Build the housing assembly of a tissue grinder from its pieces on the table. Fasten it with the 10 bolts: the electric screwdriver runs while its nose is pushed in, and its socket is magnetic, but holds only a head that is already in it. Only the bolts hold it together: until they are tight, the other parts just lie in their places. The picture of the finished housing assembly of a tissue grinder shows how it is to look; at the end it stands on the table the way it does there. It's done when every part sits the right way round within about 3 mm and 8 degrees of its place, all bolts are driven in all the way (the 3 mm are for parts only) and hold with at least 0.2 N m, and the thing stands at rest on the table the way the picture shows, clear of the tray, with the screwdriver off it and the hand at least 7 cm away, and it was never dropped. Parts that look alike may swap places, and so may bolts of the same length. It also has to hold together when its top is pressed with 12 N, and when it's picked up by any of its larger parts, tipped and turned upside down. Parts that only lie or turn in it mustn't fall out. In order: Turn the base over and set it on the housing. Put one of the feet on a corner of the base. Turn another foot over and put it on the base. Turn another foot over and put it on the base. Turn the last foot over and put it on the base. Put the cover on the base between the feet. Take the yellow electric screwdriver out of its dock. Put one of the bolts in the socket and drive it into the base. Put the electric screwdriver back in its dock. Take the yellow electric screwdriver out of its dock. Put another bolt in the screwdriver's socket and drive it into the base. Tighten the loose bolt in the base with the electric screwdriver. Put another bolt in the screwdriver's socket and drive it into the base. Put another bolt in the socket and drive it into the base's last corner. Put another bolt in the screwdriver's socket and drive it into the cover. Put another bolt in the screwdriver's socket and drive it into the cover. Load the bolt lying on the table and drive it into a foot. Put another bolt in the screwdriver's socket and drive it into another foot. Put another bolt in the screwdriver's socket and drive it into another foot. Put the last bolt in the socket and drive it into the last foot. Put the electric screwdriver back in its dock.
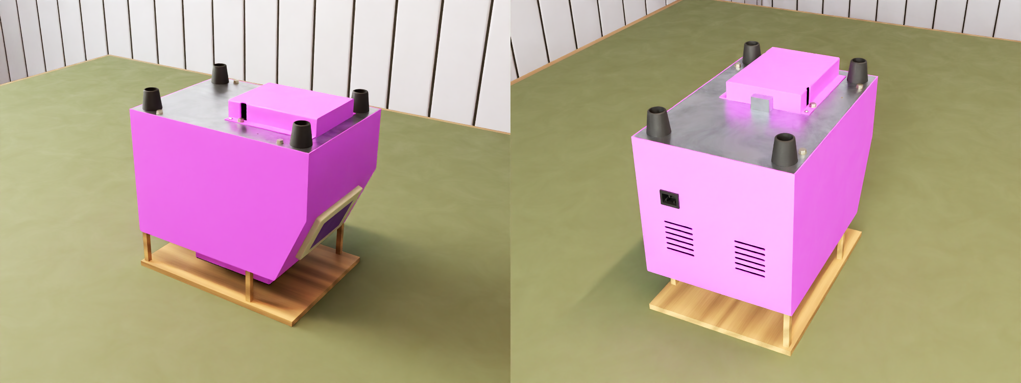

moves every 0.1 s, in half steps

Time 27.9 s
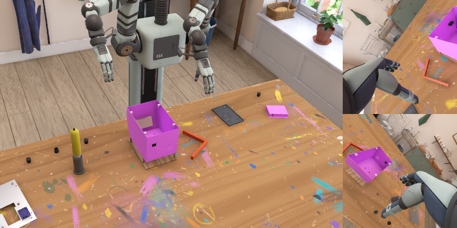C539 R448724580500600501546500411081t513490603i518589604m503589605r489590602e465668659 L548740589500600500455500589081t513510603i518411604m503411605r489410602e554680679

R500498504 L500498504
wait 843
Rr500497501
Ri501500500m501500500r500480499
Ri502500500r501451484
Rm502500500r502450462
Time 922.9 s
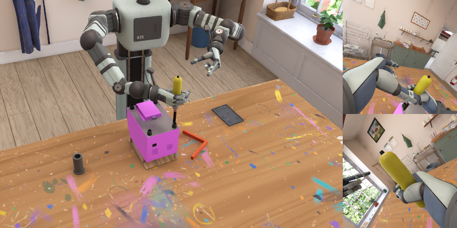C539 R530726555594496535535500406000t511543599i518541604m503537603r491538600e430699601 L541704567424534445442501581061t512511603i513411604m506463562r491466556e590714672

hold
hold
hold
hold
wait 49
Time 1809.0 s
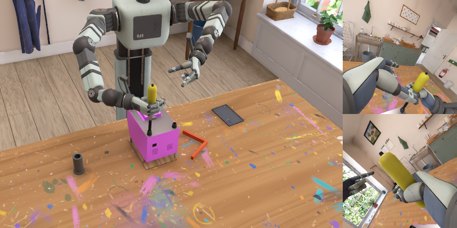C539 R506723535593494535535504407000t512547597i517538603m504533600r490535601e422707600 L518702545417534456453499589061t512511603i513411604m505463562r492466555e567682657

hold
R500500504
hold
R501500506r500498499
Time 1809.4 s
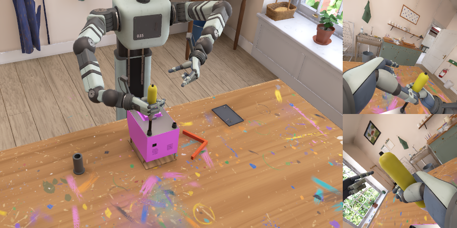C539 R506723535593494535535504407000t512547597i517538603m504533600r490535601e423707600 L518702545417534456453499589061t512511603i513411604m505463562r492466555e567682657

L500498504
hold
hold
hold
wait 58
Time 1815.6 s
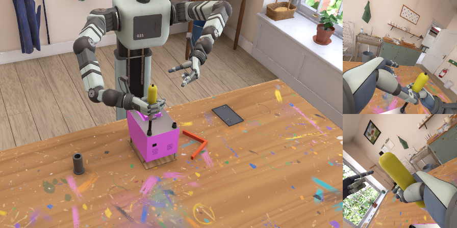C539 R506723535593495535535504407000t512547597i517538603m504533600r490535601e423707600 L518702545417534456453499589061t512511603i513411604m505463562r492466555e567682657

hold
hold
hold
hold
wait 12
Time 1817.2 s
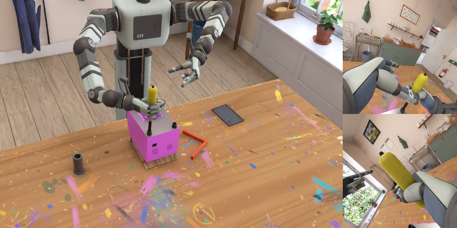C539 R506724535593495535535504407000t512547597i517538603m504533600r490535601e423707600 L518702545417534456453499589061t512511603i513411604m505463562r492466555e567682657

hold
hold
hold
hold
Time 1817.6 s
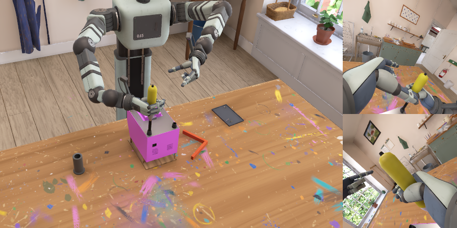C539 R506724535593494535535504407000t512547597i517538603m504533600r490535601e423707600 L518702545417534456453499589061t512511603i513411604m505463562r492466555e567682657

hold
Rt505517490
hold
hold
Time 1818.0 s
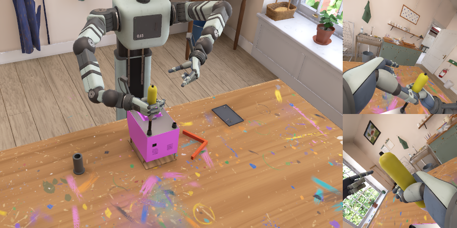C539 R506724535593494535535504407000t511547597i517538603m504533600r490535601e423707600 L518702545417534456453499589061t512511603i513411604m505463562r492466555e567682657

hold
hold
hold
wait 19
R499498506t505518489
